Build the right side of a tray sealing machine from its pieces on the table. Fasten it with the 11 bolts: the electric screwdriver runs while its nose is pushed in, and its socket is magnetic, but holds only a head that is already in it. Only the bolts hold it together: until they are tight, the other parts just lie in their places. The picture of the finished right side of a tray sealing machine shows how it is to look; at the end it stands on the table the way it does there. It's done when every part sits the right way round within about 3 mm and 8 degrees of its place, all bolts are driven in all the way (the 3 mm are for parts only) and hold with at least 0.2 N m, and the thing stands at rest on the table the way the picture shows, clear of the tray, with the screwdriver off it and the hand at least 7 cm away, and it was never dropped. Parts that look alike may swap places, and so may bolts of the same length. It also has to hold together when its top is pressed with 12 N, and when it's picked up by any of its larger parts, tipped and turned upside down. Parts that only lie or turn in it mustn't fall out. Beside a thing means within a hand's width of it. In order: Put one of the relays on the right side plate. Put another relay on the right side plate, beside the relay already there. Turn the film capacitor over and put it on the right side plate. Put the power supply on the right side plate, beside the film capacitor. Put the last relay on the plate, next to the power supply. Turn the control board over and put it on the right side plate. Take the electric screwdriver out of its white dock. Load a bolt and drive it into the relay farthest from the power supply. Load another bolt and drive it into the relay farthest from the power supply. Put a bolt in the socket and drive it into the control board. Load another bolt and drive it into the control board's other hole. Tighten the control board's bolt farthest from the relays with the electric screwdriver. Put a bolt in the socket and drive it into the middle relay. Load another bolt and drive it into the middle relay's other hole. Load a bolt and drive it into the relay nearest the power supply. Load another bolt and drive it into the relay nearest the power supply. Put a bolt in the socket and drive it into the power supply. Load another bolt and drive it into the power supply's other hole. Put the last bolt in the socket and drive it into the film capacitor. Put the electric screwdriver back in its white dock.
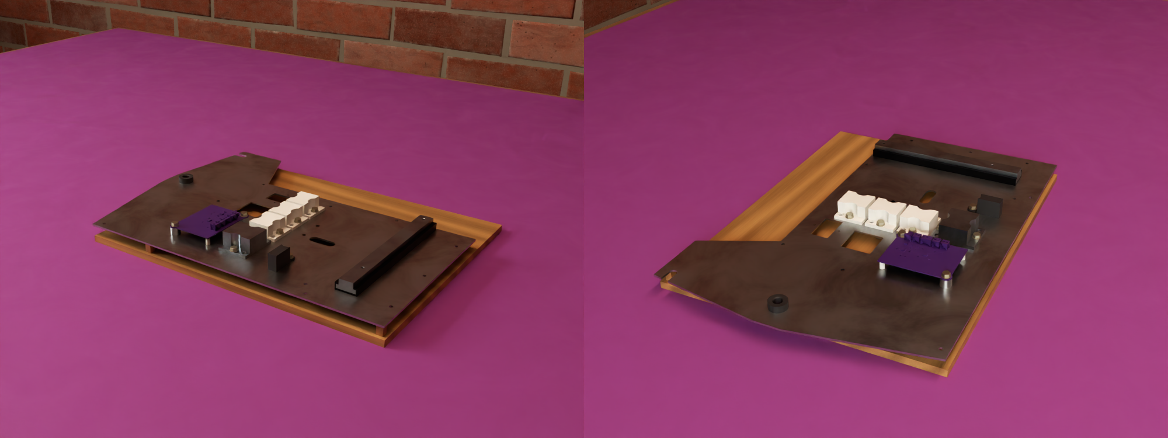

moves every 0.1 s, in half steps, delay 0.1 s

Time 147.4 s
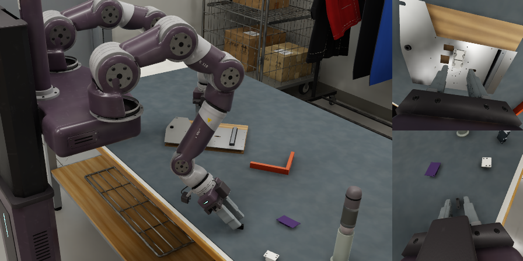C527 R534708518568570480472500404025e518603539 L512696654500600498599500483046e464595629

R502504499500500500495
hold
R497498499500500500495
hold
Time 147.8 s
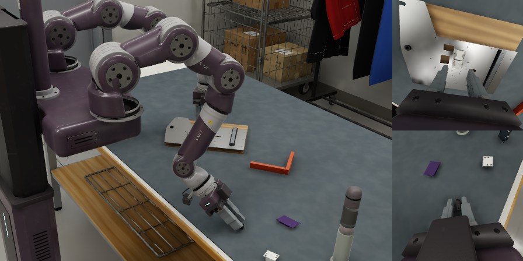C527 R535709518568570480471500404015e518604538 L512696654500600498599500483046e464595629

R498498501500500500495
hold
R498498501500500500497
hold
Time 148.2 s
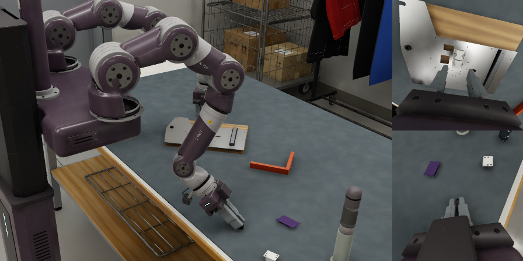C527 R535709518568570480471500404008e518604538 L512696655500600498599500483046e464595629

hold
hold
R499498498500500500497
hold
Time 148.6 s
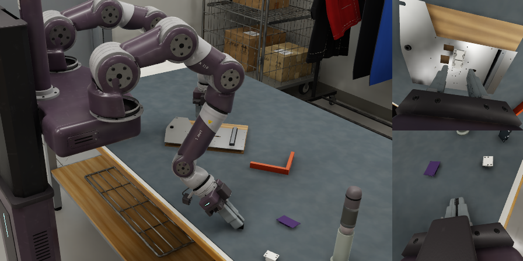C527 R534709518568570480471500404008e518604538 L512696655500600498599500483046e464595629

hold
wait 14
R498490501
R496474500502500499500
R496464500504504498500
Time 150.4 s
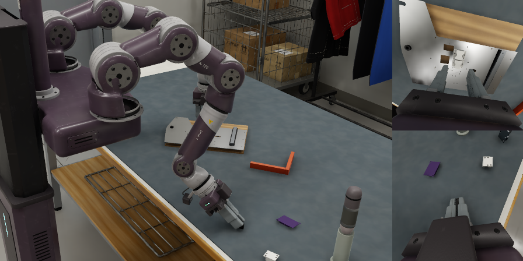C527 R535708518568570480471500404008e519603538 L512696654500600498599500483046e464595629

R499464503512514497500
R502472504520528495500
R502486504526540495500
R503496505532546492500
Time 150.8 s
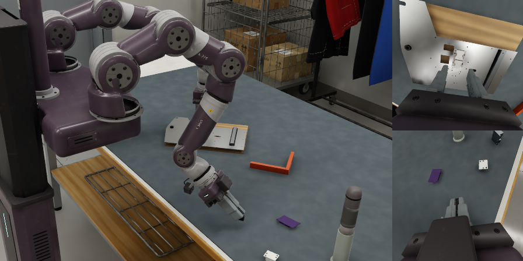C527 R535701519566571478458512410008e518595541 L512696654500600498599500483046e464595629

R505500506533548491500
R504500505533548489500
R503498505531550490500
R503498505530550488500
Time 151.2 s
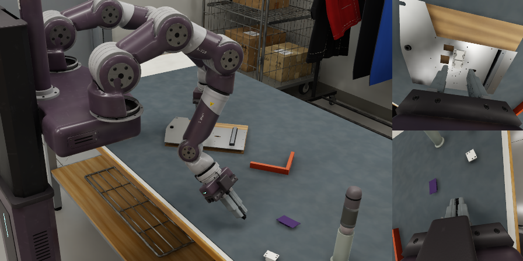C527 R536701520563573473433533433008e517593543 L512696655500600498599500483046e464595629

R503498505529550487500
R503498505529550487500
R503498505529550487500
R502498504528552485500
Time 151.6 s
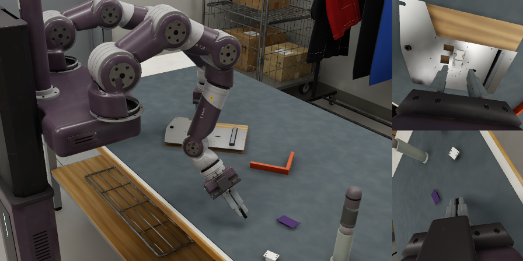C527 R537701521557575466418553477008e515590547 L512696655500600498599500483046e464595629

R502498504527552483500
R503498505527550483500
R503498505525550482500
R503498505522552481500
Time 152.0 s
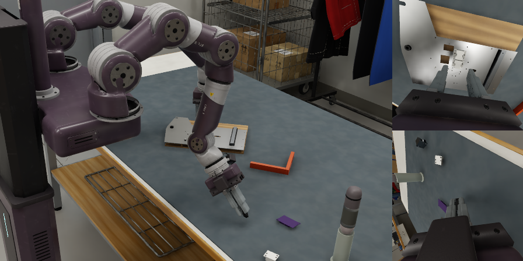C527 R538701522552576461425563522008e514589549 L512696655500600498599500483046e464595629

R503498505524552480500e503498512
R503498503524550480500
R502498504521550479500
R502496504520550477500
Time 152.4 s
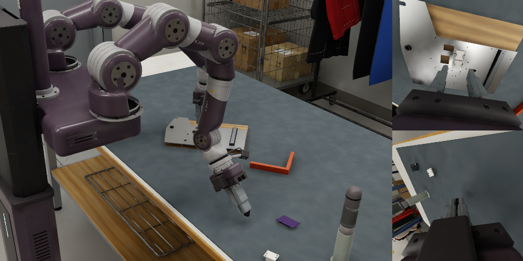C527 R538701523547576456447565555008e514588551 L512696655500600498599500483046e464595629

R503496505520550476500
R503498505520552476500
R503498505520552476500
R503498505517550475500
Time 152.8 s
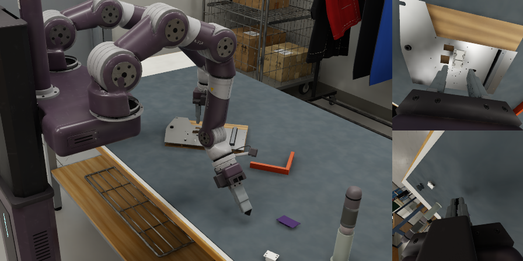C527 R539701524541576449491559580008e513588553 L512696655500600498599500483046e464595629

R503498505516550473500
R502498504516550473500
R500498504515550471500
R502498504513550472500
